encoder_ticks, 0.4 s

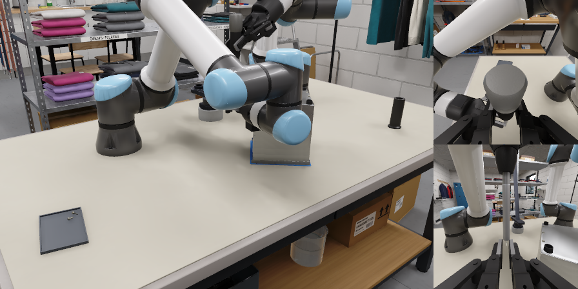R joints 0 36 81 31 74 1, 434 -218 217, -96 26 -6, 26 97 -1, 10. L joints 37 13 97 151 49 -38, 413 -205 369, 0 -82 -57, -100 0 0, 29. Camera 1220 -866 521, -74 54 -39, 59 81 0
2053,2458,2967,2402,2895,2063,10,2464,2194,3156,3760,2604,1619,29

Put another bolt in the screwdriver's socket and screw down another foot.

2048,2469,2951,2399,2906,2057,10,2459,2186,3149,3744,2601,1615,19
